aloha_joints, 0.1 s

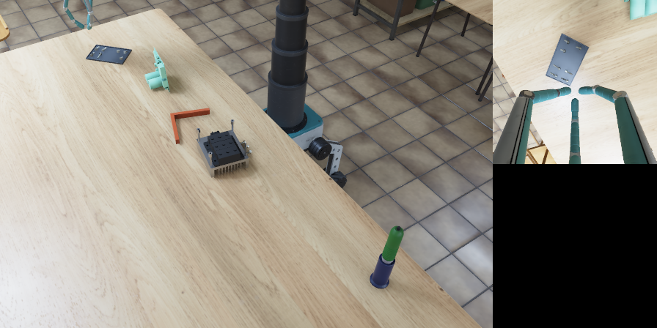R joints 73 38 -86 71 79 -79 -7, 680 -331 153, 0 1 -100, 76 65 1, 17, tips 0 -15 200, 13 8 199, -12 8 199. Torso joints 483. Base. Camera 1091 1349 1141, -38 -58 -72, -84 54 1
[1.278, 0.671, -1.498, 1.232, 1.375, -1.387, -0.128, 0.09, 0.000, -0.015, 0.200, 0.013, 0.008, 0.199, -0.012, 0.008, 0.199, 0.483, 0.000, 0.000, 0.000]

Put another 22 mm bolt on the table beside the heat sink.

[1.282, 0.663, -1.502, 1.244, 1.368, -1.394, -0.109, 0.10, 0.000, -0.016, 0.199, 0.013, 0.008, 0.199, -0.013, 0.008, 0.200, 0.483, 0.000, -0.027, 0.000]
